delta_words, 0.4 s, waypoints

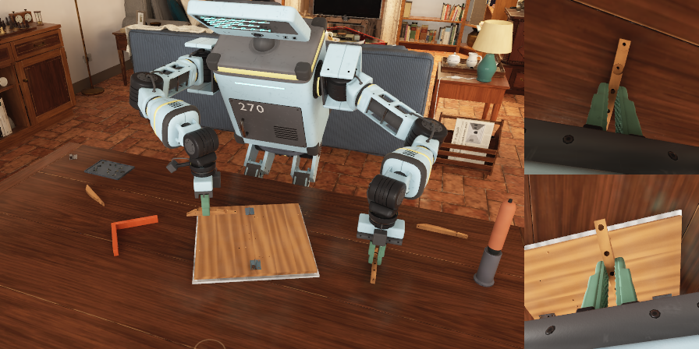R -153 703 1033, 1 100 0, -9 1 100, 10. L 302 767 903, 0 100 0, 96 0 -27, 10. Base. Camera 784, 0 50 87, 100 -1 0

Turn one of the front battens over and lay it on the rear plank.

R right 0 close 10 L left 11 up 36 away 1 ccw 5 close 10
